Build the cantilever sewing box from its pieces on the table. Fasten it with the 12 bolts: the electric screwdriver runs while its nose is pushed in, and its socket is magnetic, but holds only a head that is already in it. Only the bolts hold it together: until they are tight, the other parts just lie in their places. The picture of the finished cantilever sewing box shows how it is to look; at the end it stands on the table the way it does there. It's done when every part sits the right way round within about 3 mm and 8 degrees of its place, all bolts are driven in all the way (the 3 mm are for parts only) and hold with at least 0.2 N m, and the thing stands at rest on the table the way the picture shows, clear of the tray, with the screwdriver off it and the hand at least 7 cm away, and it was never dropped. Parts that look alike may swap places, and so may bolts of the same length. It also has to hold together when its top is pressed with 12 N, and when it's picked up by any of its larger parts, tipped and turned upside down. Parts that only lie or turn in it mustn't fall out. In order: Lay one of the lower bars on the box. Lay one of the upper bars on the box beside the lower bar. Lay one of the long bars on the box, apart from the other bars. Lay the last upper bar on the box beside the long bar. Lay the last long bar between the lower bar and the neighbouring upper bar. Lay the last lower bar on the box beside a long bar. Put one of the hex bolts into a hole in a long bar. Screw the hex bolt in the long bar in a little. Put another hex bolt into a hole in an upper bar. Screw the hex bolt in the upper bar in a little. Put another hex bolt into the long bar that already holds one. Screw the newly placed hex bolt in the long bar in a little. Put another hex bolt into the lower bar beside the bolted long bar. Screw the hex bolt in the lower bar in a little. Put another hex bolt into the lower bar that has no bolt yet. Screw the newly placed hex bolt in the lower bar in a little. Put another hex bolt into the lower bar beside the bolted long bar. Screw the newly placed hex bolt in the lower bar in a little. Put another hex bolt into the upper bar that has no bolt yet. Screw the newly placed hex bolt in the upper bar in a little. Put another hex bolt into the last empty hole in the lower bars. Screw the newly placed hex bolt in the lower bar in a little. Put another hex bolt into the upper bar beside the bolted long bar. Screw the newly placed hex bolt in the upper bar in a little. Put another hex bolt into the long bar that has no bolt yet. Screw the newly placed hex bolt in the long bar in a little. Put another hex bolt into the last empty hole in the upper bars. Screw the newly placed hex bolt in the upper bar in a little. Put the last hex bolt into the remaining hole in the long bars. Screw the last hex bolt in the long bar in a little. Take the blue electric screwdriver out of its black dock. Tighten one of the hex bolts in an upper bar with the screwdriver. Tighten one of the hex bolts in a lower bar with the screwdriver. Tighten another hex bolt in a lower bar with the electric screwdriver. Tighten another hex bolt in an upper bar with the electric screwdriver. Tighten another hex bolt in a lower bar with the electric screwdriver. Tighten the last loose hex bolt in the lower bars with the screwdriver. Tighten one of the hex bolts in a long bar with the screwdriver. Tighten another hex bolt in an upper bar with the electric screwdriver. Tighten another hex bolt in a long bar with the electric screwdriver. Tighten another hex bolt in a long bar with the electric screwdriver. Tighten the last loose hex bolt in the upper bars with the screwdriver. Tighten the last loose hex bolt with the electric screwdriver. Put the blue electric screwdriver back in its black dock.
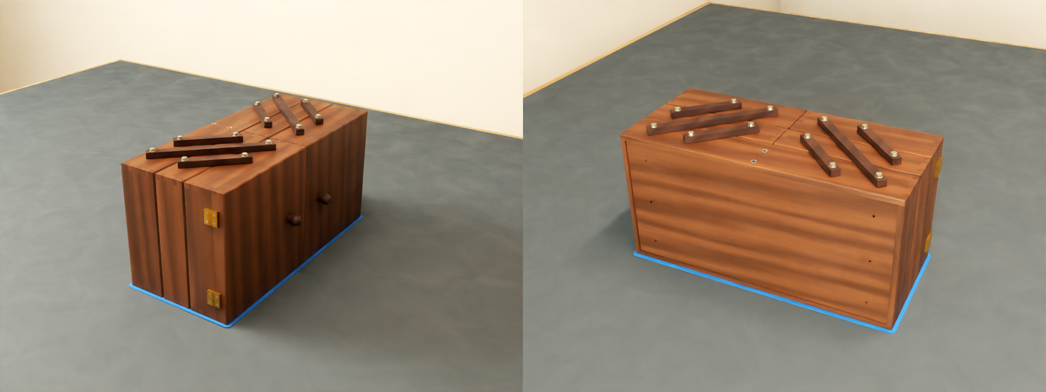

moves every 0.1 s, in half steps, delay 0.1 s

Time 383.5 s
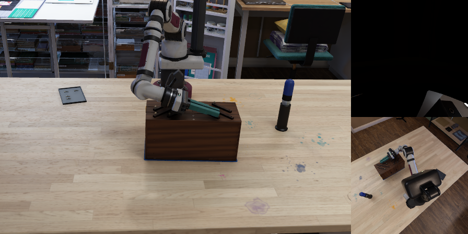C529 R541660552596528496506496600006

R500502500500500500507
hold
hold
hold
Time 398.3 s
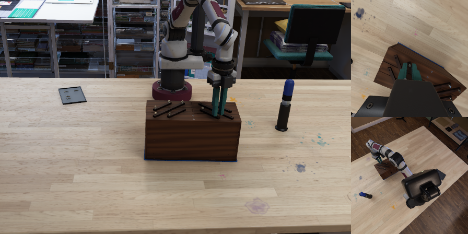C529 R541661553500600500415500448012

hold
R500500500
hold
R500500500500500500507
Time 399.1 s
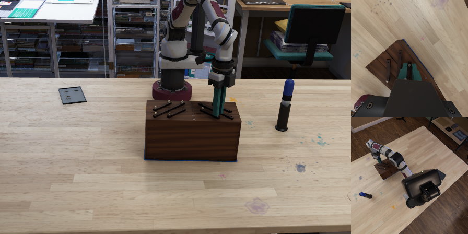C529 R541661553500600500441500419012

R500500500500406500500
R498500499500406500500
R498500499500434500500
R500500500498470499488
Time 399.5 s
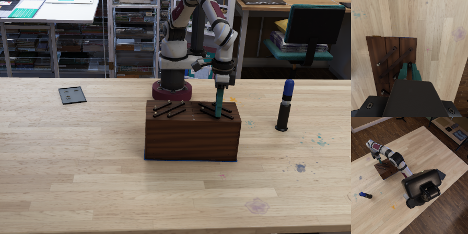C529 R540661553500600500512500401012

hold
hold
hold
R500500500500500500507
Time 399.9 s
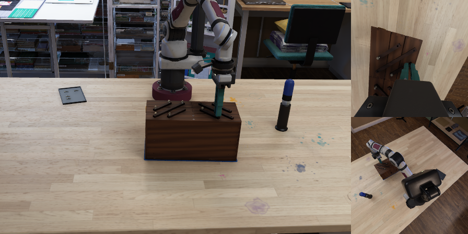C529 R540661553500600500519500402005

R500500500500474500500
R500500500500436500500
R500500500500412500500
R500500500500406500500
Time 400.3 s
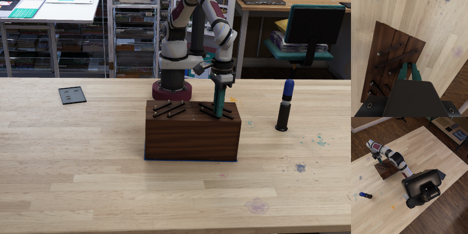C529 R540661553500600500547500412012

R501500498500406500500
R501500498498406499500
R500500500498432499500
R499498502500470500488
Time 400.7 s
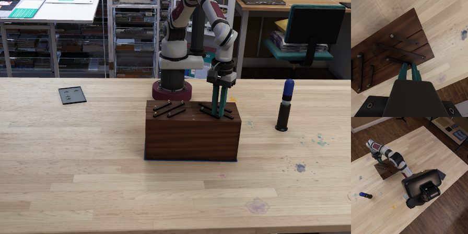C529 R540662552500600500592500461012

hold
R500500500
hold
hold
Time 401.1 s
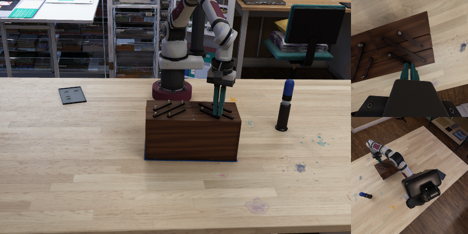C529 R540661552500600500594500467004

R500502500
R500504500500502500500
R500506500500534500500
R500506500500578500500
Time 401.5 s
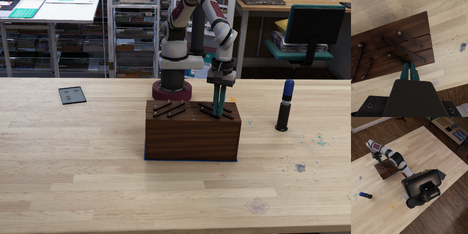C529 R540661552500600500593500464004

R500506500500606500500
R500506500502614501500
R500504500502614501500
R500504500502614501500
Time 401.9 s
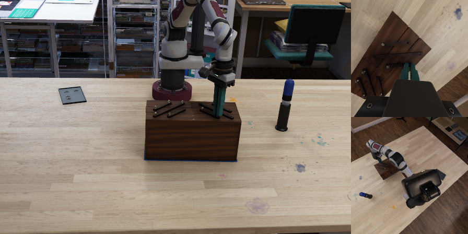C529 R540661553500600500543500410004

R500504500500614500500
R500504500500616500500
R500504500502616501500
R500504500502614501500
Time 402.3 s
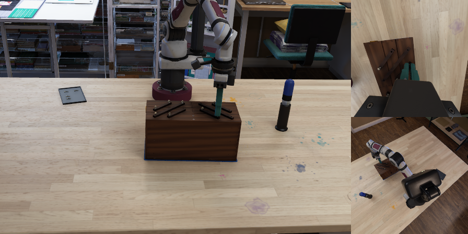C529 R540661553500600499462500407004

R501504498500614500500
R501504498500614500500
R500504500500616500500
R502504501500614500500
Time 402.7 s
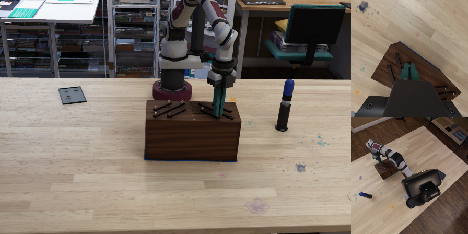C529 R541661553499600500406500466004

R500504500500614500500
R501504498501616498500
R501504498501616498500
R500504500500614500500
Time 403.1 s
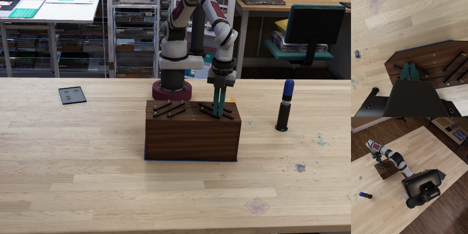C529 R541661553500600500412500547004

R498504499499614502500
R498504499500614500500
R498504499500614500500
R498504499500614500500
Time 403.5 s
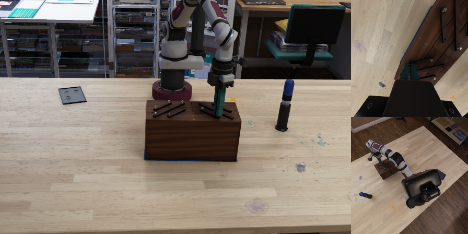C529 R541661552500600500465500594004

R498504499499614502500
R500504500501616503500
R500504500502616501500
R500504500500614500500
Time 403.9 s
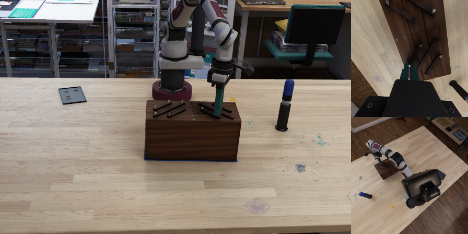C529 R541661552500600500555500583004

R500504500500614500500
R500504500500614500500
R500504500500582500500
R500504500500536500500
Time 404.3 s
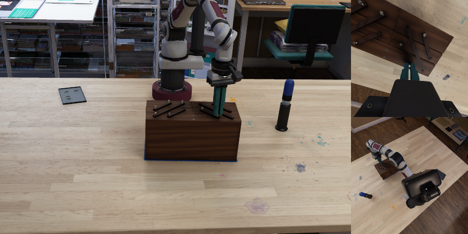C529 R540661552500600500598500518004

R500504500500510500500
hold
hold
R500502500
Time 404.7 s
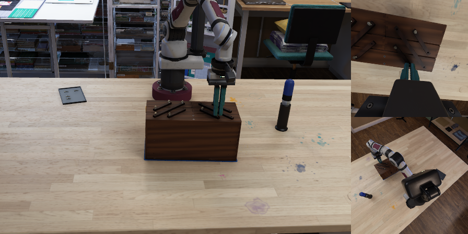C529 R540661552500600500600500510004

R500498500
R500494500
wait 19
R500494500500500500514
R500494500500500500509
hold
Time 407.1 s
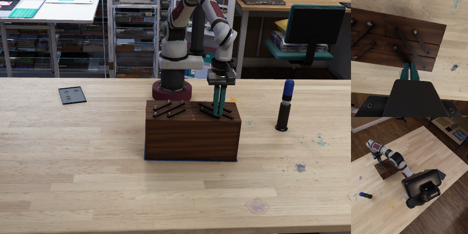C529 R540661552500600500600500509010

hold
R500498500
R498492499
R488482498500502500500
